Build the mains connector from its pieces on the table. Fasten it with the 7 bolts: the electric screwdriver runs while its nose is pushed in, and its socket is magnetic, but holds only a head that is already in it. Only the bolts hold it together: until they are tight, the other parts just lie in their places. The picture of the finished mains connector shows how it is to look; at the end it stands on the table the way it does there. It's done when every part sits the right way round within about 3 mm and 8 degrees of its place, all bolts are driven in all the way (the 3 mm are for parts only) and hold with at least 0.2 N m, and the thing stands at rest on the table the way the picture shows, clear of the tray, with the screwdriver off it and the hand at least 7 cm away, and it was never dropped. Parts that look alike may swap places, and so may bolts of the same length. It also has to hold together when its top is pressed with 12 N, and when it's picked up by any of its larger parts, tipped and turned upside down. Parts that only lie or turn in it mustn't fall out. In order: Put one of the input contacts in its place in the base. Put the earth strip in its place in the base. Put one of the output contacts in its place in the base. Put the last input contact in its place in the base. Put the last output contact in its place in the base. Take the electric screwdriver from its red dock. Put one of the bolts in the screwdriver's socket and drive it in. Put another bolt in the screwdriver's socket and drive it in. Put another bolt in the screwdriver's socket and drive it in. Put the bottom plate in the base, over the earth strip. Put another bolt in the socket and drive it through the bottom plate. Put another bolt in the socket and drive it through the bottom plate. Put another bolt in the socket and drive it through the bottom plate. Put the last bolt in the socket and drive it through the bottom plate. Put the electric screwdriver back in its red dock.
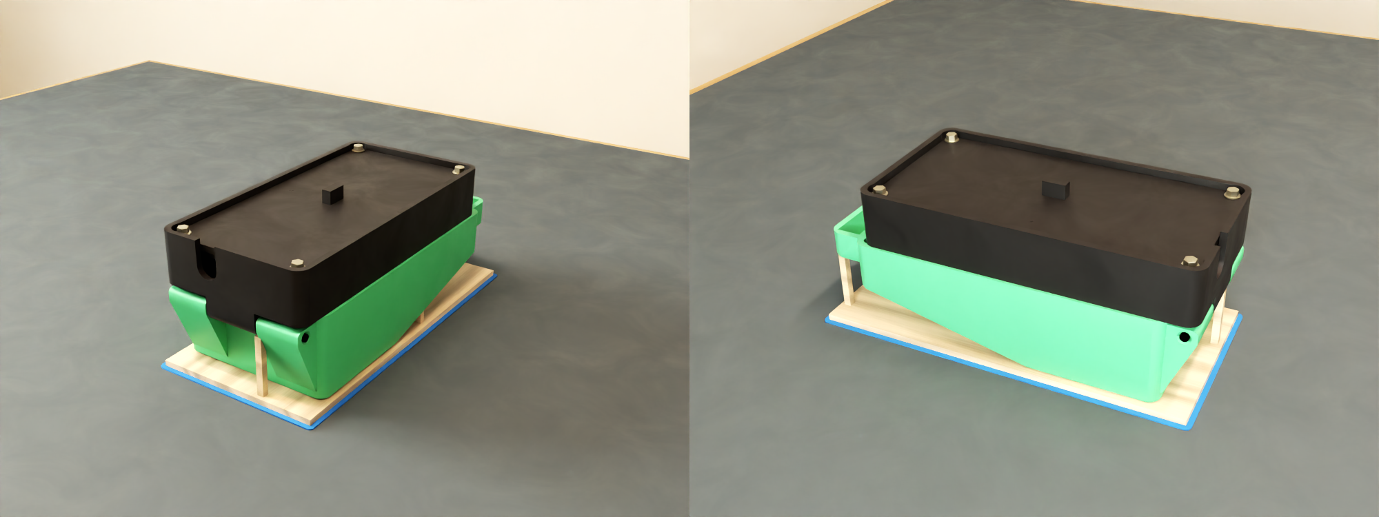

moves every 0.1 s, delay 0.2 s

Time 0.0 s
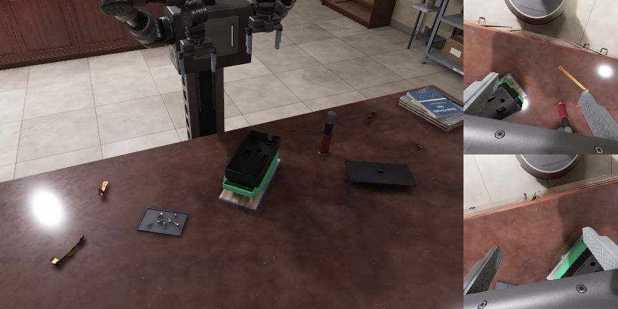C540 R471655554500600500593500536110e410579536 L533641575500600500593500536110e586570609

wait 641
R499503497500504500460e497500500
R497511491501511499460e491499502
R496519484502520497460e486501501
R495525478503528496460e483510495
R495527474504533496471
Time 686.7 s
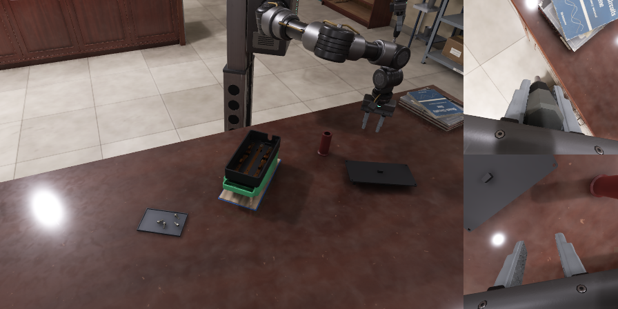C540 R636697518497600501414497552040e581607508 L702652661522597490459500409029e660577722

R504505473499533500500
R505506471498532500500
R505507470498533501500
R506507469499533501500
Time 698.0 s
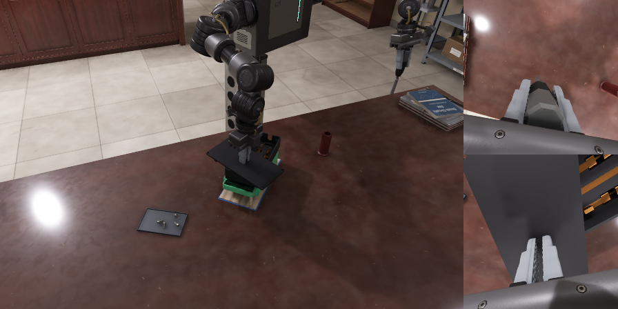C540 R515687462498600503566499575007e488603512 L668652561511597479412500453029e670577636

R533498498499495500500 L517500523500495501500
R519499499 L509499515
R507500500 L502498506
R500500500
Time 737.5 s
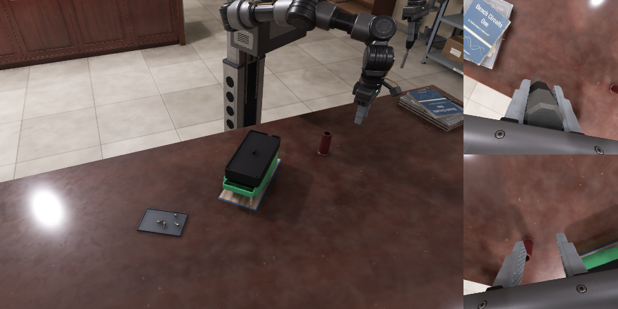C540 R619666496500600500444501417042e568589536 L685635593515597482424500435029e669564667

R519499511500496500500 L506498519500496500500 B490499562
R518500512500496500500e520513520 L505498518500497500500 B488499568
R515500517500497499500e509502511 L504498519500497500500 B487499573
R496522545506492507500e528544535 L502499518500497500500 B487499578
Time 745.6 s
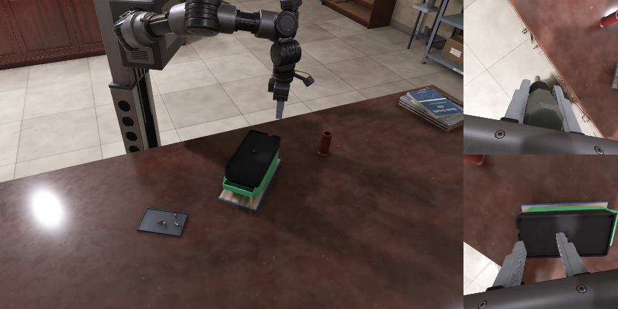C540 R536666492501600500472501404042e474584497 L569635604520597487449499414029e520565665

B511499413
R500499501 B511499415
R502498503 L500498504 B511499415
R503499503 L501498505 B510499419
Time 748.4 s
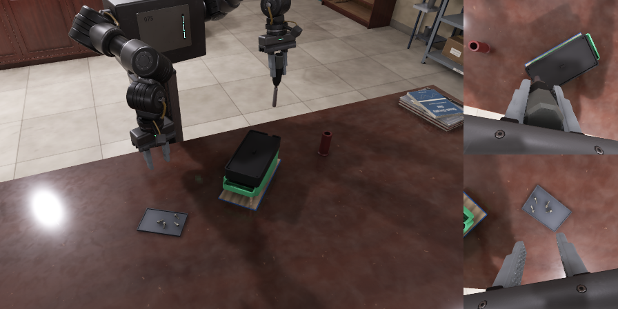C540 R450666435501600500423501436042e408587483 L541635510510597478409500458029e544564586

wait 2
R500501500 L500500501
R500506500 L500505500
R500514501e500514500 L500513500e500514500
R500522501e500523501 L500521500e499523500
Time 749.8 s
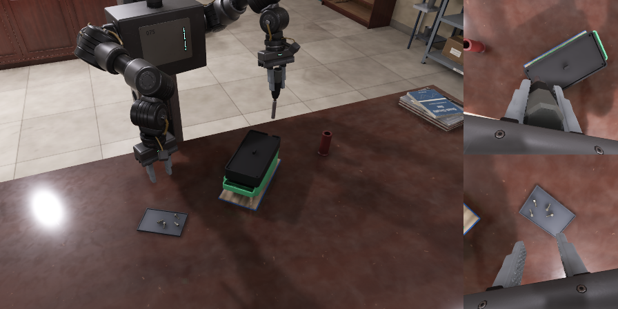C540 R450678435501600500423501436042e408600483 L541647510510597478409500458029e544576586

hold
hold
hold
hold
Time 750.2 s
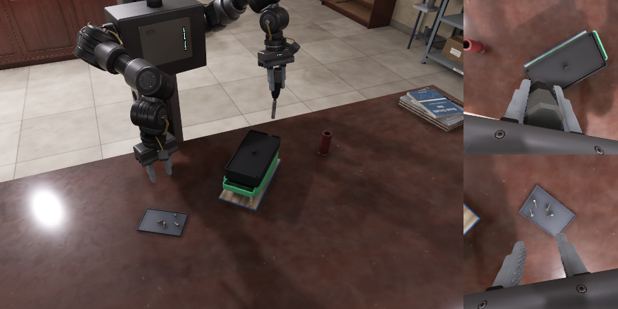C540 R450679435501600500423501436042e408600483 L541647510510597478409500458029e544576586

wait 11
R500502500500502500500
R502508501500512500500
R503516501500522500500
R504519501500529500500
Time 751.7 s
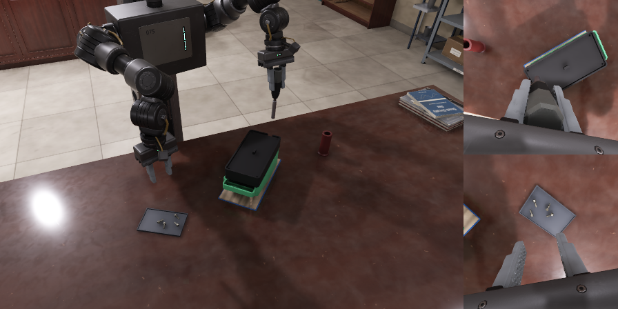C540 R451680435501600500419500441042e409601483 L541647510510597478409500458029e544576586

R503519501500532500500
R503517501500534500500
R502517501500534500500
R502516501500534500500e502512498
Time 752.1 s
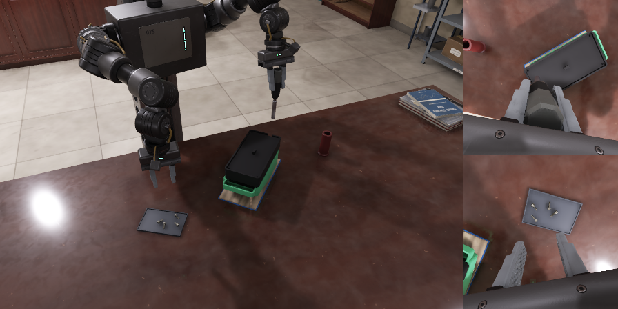C540 R452687436501600500402500480042e410608481 L541647510510597478409500458029e544576586

R503515501500534499500
R503514500500534500500
R502514500501534500500e505512500
R502514500500533500500
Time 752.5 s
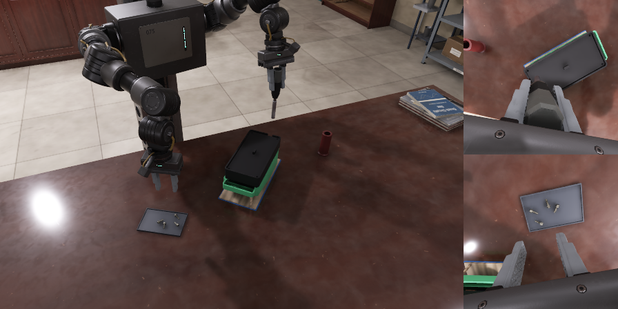C540 R453694436501600500404501527042e411614481 L541647510510597478409500458029e544576586

R502513501500533500500e501507500
R502513501500534500500
R502513501500534500500
R502513500500534500500e503511500
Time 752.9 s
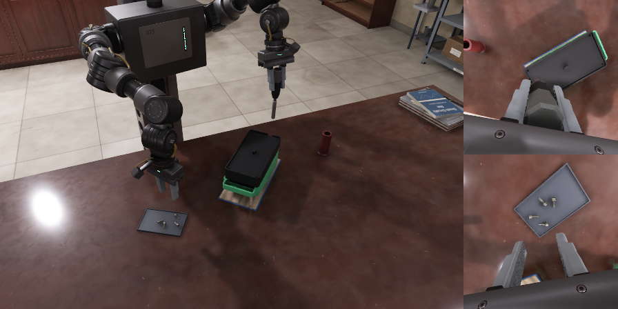C540 R454699436500600500426500567042e413618481 L541647510510597478409500458029e544577586

R501513500500534500500 Le501498500
R501513500500534500500
R502513500500534499500e504511501
R502515501500533500500 Le500501500
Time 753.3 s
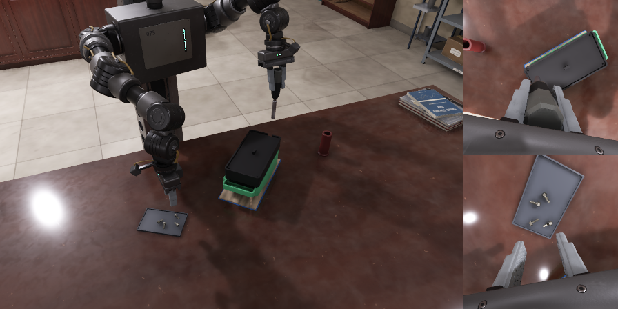C540 R455704436500600500465500594042e414622481 L541647509510597478409500458029e544576586

R503513501500534500500e505510502
R503516502500534500500
R504513501500534500500e506509503
R503517502500533500500
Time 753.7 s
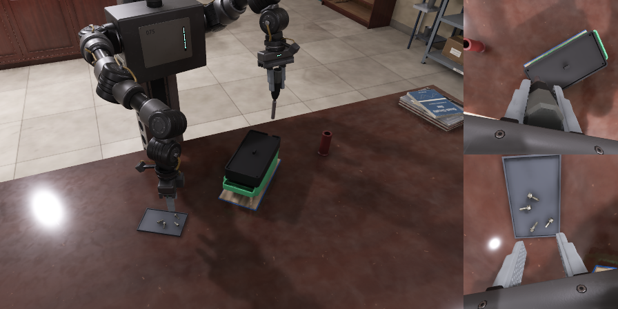C540 R456710436500600500512500599042e416627482 L541647509510597478409500458029e544576586

R504517501500534500500e510515505
R504519501500534500500e511516506
R504521501500531500500
R502521500500523500500
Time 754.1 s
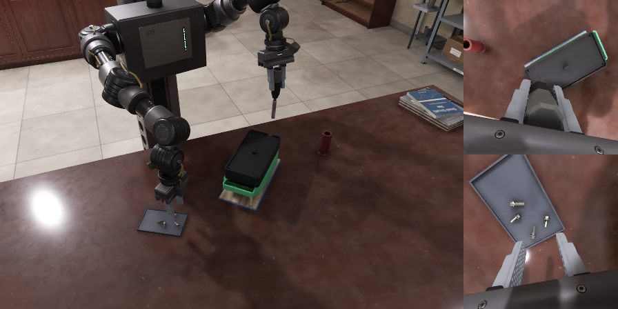C540 R458718436500600500556500583042e420633484 L541647510510597478409500458029e544576586

R501518499500514500500
R500511500
hold
hold
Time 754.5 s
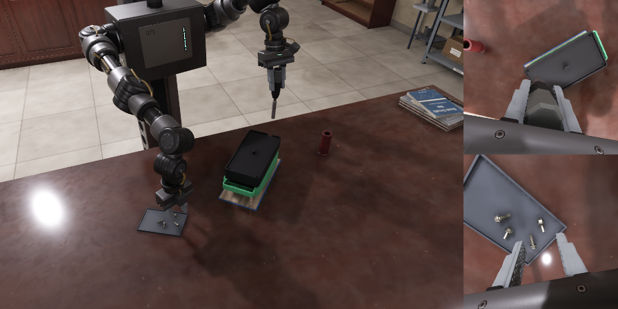C540 R458725436500600501573499568042e425641488 L541647510510597478409500458029e544577586

R500499500
hold
hold
hold
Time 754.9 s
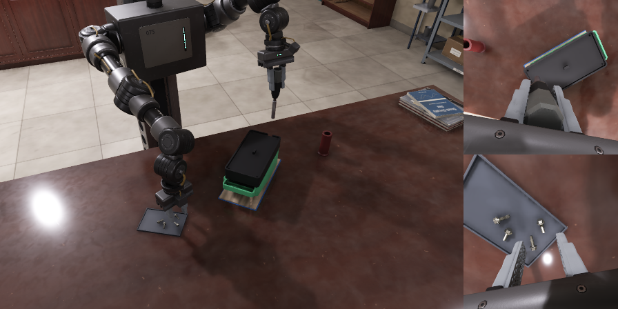C540 R458725436500600501573499568042e426641488 L541647510510597478409500458029e544577586

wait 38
R499501501500500500468e494497496
R499503502500499500500
R498504503500498500500
R499504504500497499500
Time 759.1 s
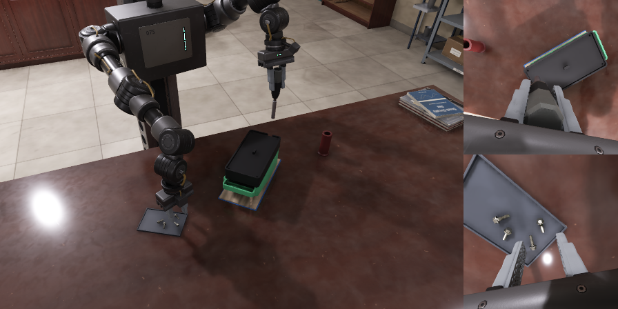C540 R458725436500600501573500568032e424640487 L541647510510597478409500458029e544577586

R499504505500497500500
R499504505500497500500
R499504505
R499504503499498499500
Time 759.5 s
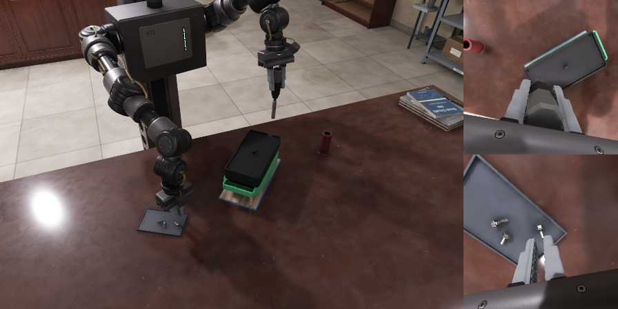C540 R458727438500600501570500571010e421639485 L541647510510597478409500458029e544577586

R500505503
R499506501
hold
hold
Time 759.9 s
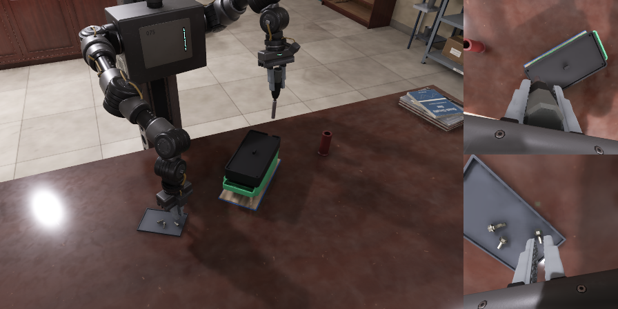C540 R458729439501600500569500573010e417640483 L541647510510597478409500458029e544577586

R500500500
R500502500
R499503500
R500503500
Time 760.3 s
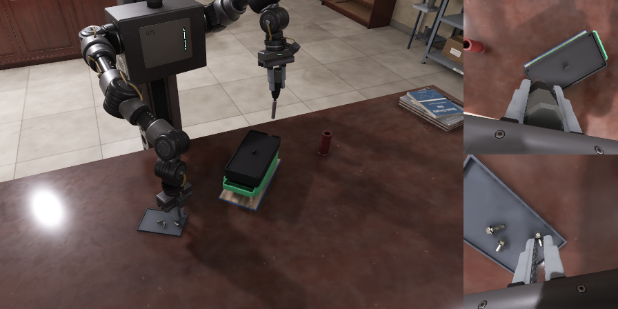C540 R457730439501600500569500573010e418640483 L541647510510597478409500458029e544577586

R500503500
R500503501
R499503500
R499502500
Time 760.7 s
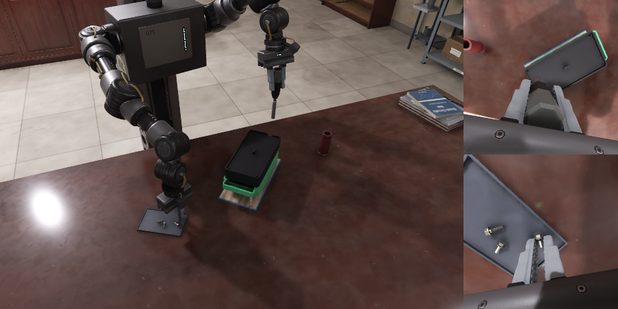C540 R458731439501600500569500573010e418642484 L541647510510597478409500458029e544577586

R500500500
hold
hold
hold
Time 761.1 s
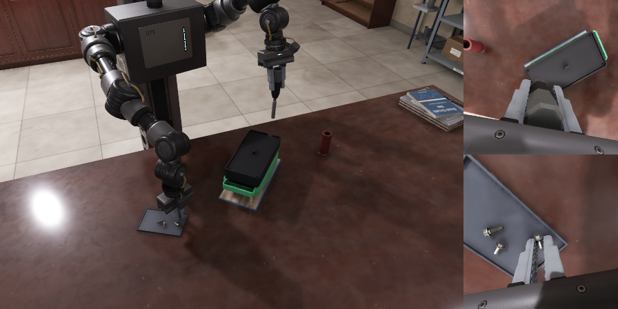C540 R458731439501600500569500573010e419642484 L541647510510597478409500458029e544577586

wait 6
R499500500500500500490
hold
hold
hold
hold
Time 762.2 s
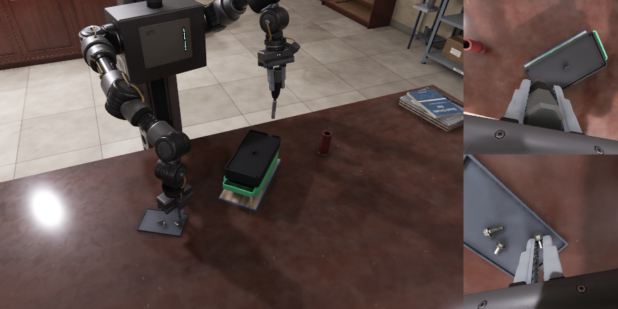C540 R457731439501600500569500573004e419642484 L541647510510597478409500458029e544577586

R500495500
R500488500
R500481500
R500478501
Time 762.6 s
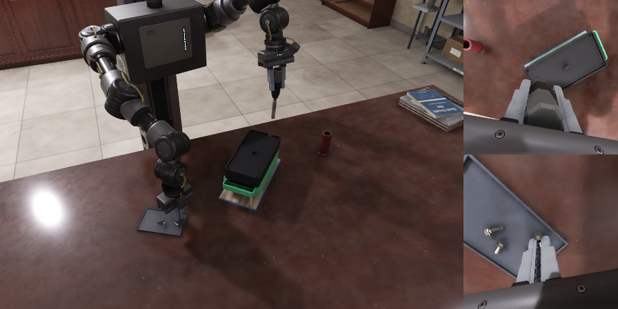C540 R457730439501600500569500573004e418640483 L541647510510597478409500458029e544577586

R500483501
R499491500
hold
hold
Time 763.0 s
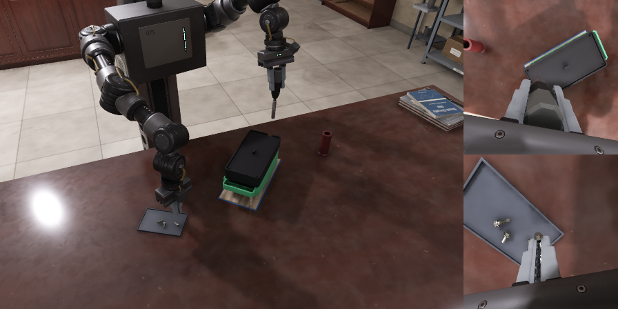C540 R457723439501600500569500573004e416636482 L541647510510597478409500458029e544577586

hold
hold
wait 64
R501499506500494499500 L497500500
R503499515500486496500 L493501500500501500500e497497499
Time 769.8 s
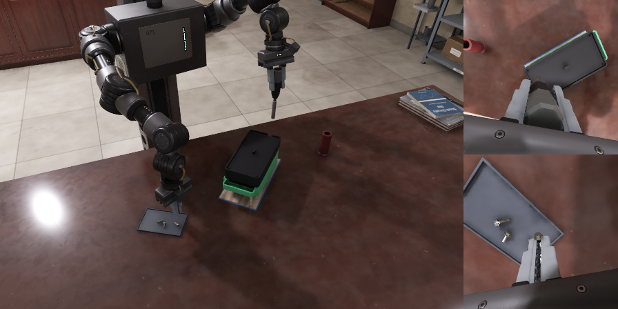C540 R457723439501600500569500573004e416636482 L541647510510597478409500458029e544577586

R505498521500477492500 L489502500
R505497523499472489500 L488503500500501500500e495495499
R506496523497469488500 L486504499500502500500
R507497522496468488500 L485505499500502500500
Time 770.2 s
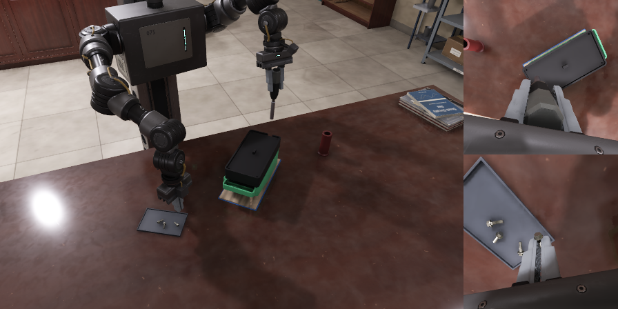C540 R459723445507600500551496586004e403633476 L538648509509597478409500459029e543576585

R506498521495468489500 L483506499500503500500
R505499520494469489500e471497494 L482507499500503500500
R505498519493469488500 L480508498500503500500e495501494
R504498518492470488500 L480508499500503500500
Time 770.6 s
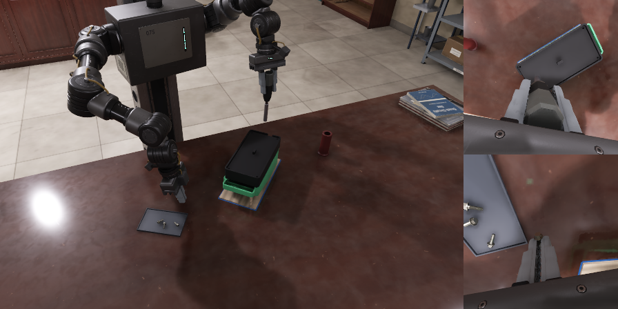C540 R461722453523597500509498600004e390632473 L532651509509597478407500462029e541576584

R504497517490470488500 L480506499500504500500
R504499517489471489500 L479507499500504501500
R505498516488471489500 L479506498500504500500
R505498516487471488500 L479507498500504500500
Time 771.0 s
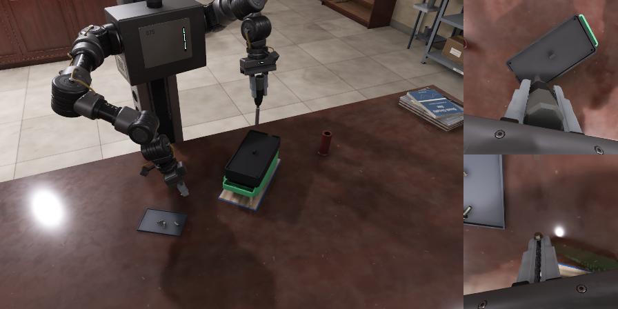C540 R463721461538593501468512594004e380632472 L524654508508597478406500467029e540577581

R504498516485472488500 L478507498500504500500
R504497515484473488500 L478507498500504500500
R504497516484473488500 L479507498500505500500
R505497515483473488500e485504501 L479507498500505500500
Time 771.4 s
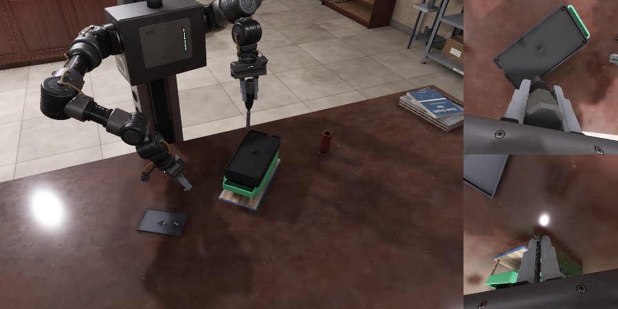C540 R465720467551586501439535571004e372634472 L516657507506597477404500472029e537578578

R505497514481475488500 L479507498500505500500
R505496515480476488500 L479508498500504500500
R503497516480477488500 L480508499500504500500
R504497516479477488500 L479507499500505500500
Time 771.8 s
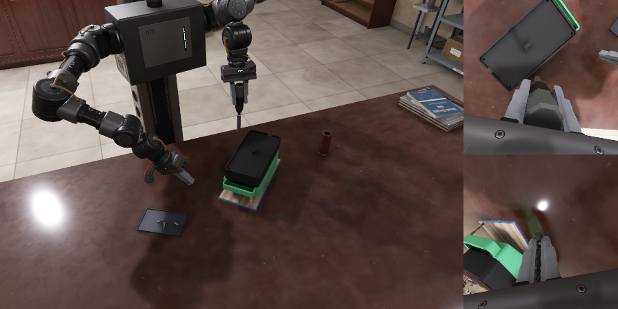C540 R467719473564577502427560534004e366636472 L507661506505597477402500478029e534579573

R504498516478477488500 L478507499500505501500
R503497516477478488500 L478508499500504501500
R503497516476480488500 L479508499500504500500
R504496516475481488500e492511502 L479507499500504500500
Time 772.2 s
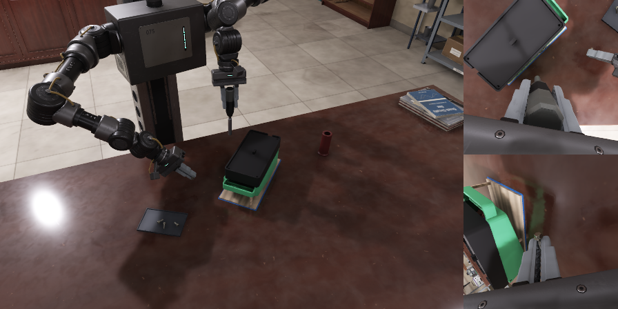C540 R469718479575566503434575491004e361641473 L499664505503597477401499484029e531581570

R504496517474482488500 L480507498500504500500
R504495517474482487500 L480507499500504500500
R504496517473483487500 L482507499500503500500
R504497516473484488500e497515504 L482507499500503500500
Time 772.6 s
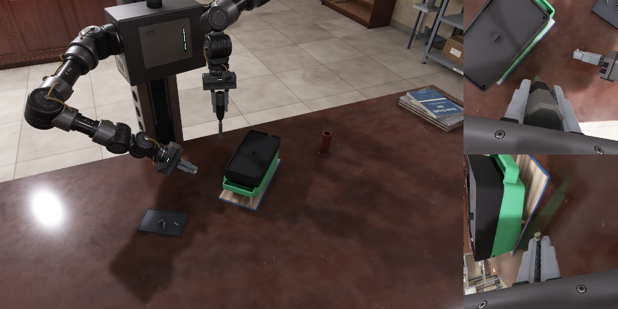C540 R470717485584554503454574450004e358646474 L491668505502597477401500490029e527583566

R504497517472486488500 L484507499
R505496518471487487500 L485507499500502500500
R505497520471488487500 L487507499500502500500
R505496521470489487500e505520504 L488506499
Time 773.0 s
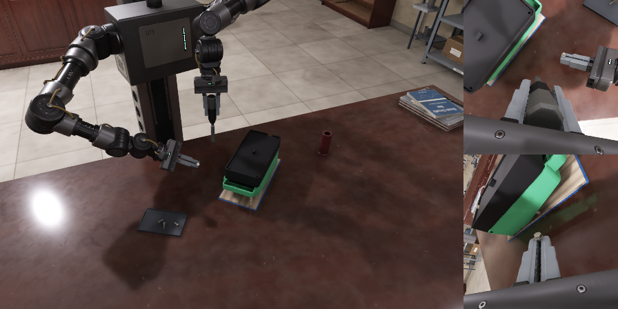C540 R472715492591540503479554418004e357653476 L484671504501597477400500493029e523584563

R506497523470490488500 L490506499500501500500
R508497525471491488500 L494506500
R511498521477494490500 L497505500
R514499515486497494500 L497506500
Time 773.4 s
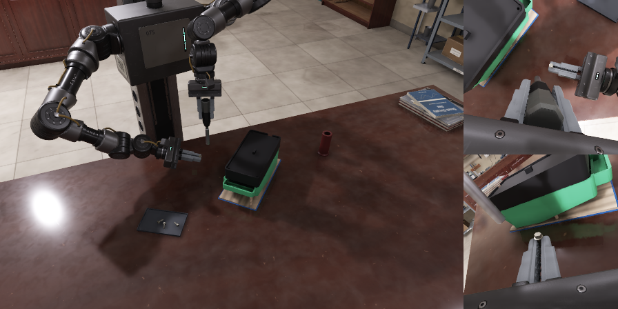C540 R474714500597526504499518402004e360661478 L479674504501597477400500495029e520586561

R512500507494499497500 L497504500
hold
hold
L500499501
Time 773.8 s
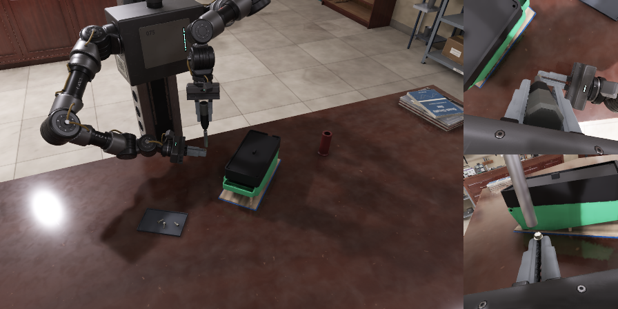C540 R479714505598519504504500400004e364666479 L478676503501597477400500495029e520587560

R500500501
hold
R501500500
hold
hold
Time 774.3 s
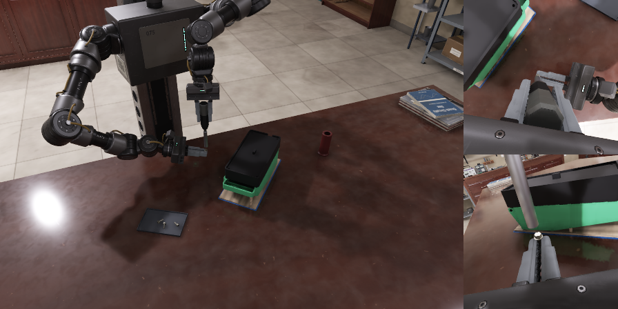C540 R479714505598519504504501400004e364666479 L478676504501597477400500495029e520588560

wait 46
L500500500499501500500
L500502500
L500504500
L501505500
L501505500
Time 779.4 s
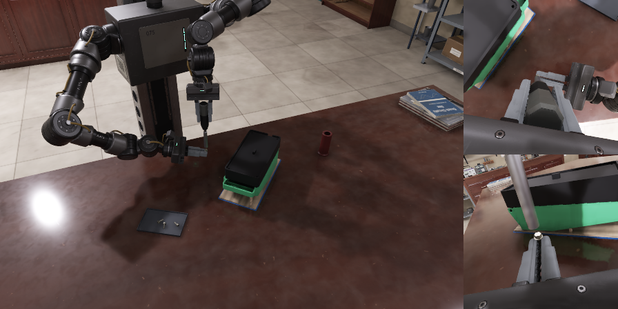C540 R479714505598519504504501400004e364666479 L478677503501597476400500496029e520588559

L501505500
L500504501
L500503501
L500503501
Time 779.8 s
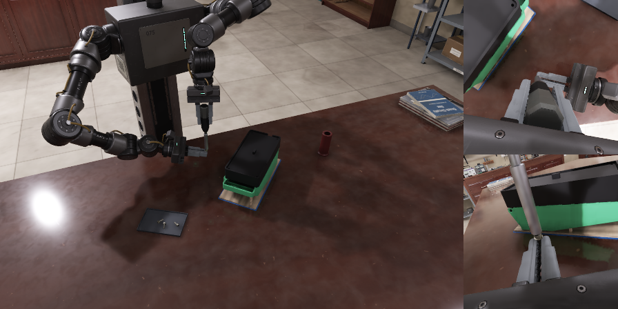C540 R479714505598519504504501400004e364666479 L479679503501597476400500496029e521590559

L500503500
L500503500
L500503500
hold
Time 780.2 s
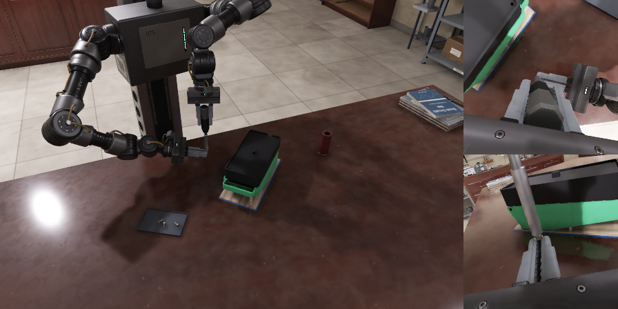C540 R479715505598519504504501400004e364666479 L479680503501597476400500496029e521590559

R500497501
L499503500
hold
hold
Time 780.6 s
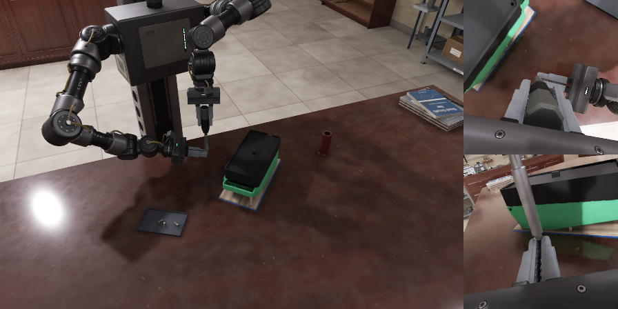C540 R479714505598520504504501400004e364666479 L479680503501597476400500496029e520590558

L501503501
L501504501
hold
hold
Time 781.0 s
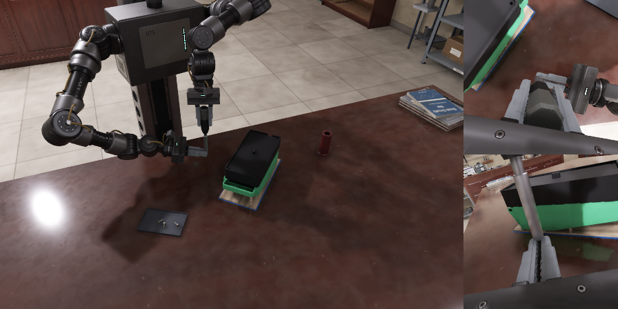C540 R479714505598519504504501400004e364666479 L478681503500597476400499496029e521591558

hold
L500501500
L500499500
L500497500
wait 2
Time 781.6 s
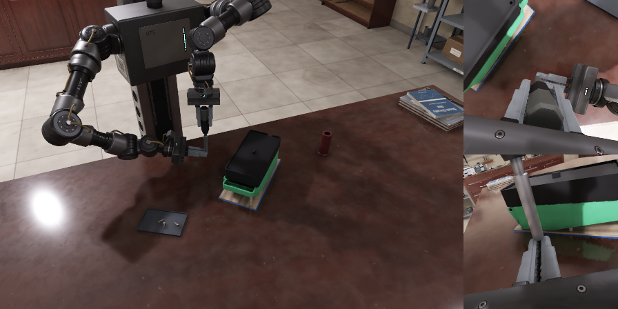C540 R479714505598519504504501400004e364666479 L478680503500597476400499496029e521590558

hold
R500500500500500500515
R500500500500500500505
hold
L500498500
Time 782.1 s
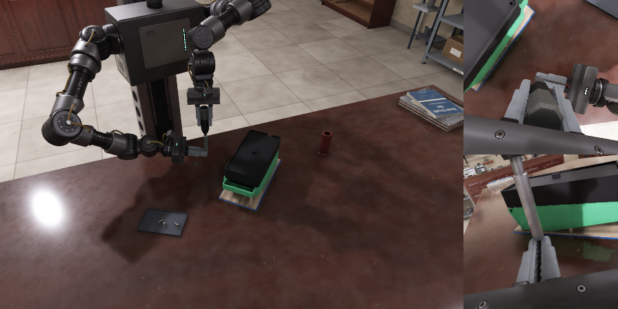C540 R479714505598519504504501400016e364666479 L478680503501597476400500496029e521591558

L500497501
L500496501
L500496501
L500494500
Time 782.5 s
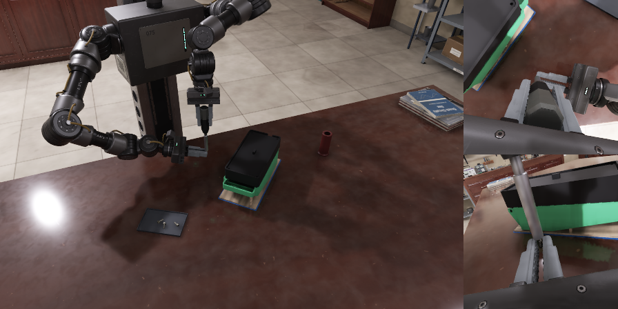C540 R479714505598519504504501400008e364666479 L478680503501597476400500496029e521590559

L500492499
L500490500
L499491500
L499491501
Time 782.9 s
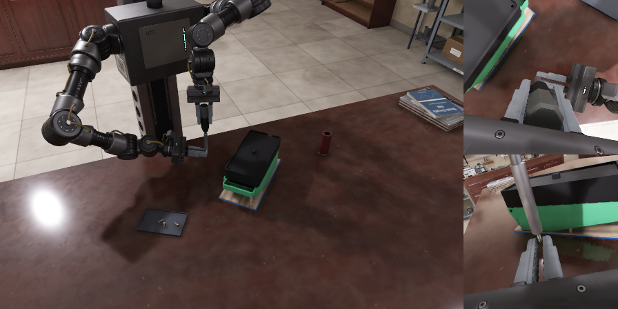C540 R479714505598519504504501400008e364666479 L478677503501597476400500496029e520589559

L500493500
hold
L500498500
hold
